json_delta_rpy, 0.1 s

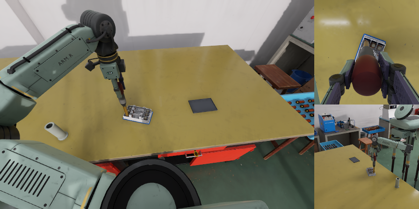R 635 111 211, 0 0 -100, 100 1 0, 36. Base. Camera 231 -9 585, 63 -7 -77, -11 -99 0

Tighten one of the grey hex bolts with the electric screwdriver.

{"arm": {"grip": 0.00}}
